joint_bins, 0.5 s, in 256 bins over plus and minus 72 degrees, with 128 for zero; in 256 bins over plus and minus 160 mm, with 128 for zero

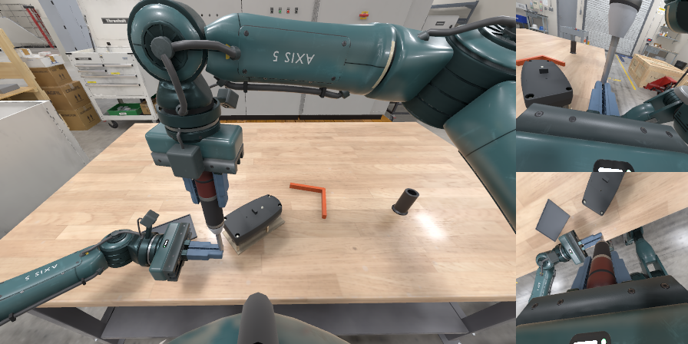R joints 111 2 -83 95 -69 95 -75, 331 79 1047, 0 0 -100, -17 -99 0, 34. L joints 19 62 -50 115 -31 44 -102, 330 89 875, 0 -100 -7, -100 0 0, 3. Torso joints 334. Base. Head 0 39. Camera 115 0 1273, 78 0 -63, 0 -100 0

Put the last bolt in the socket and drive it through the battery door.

129 128 129 127 129 129 128 0 129 128 127 128 127 128 129 12 128 128 128 128 128 128
